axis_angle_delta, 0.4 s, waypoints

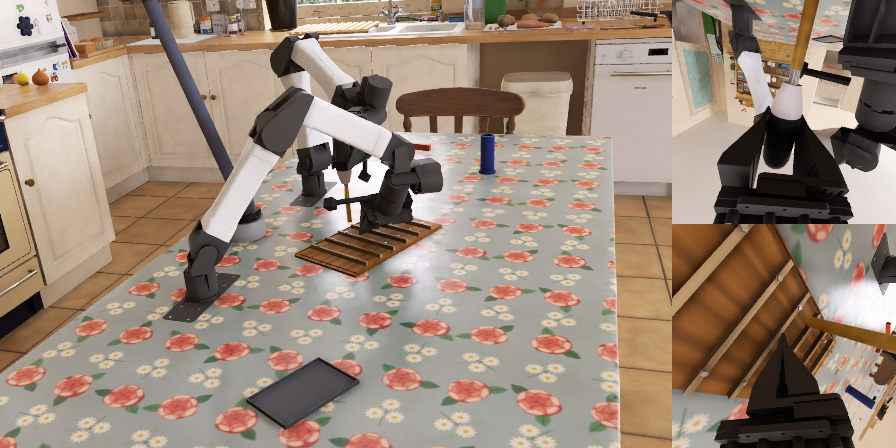R 299 0 792, -38 47 -79, -50 62 61, 0. L 260 9 942, -15 -98 -15, 99 -16 5, 36. Camera 767 -1321 1389, -34 86 -38, 94 34 -7

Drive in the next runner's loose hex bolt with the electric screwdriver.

right position: 0.0 0.0 0.0
left position: -0.3 0.2 -0.3; rotation: 0.56 0.83 0.04 2.5; gripper: 2.6
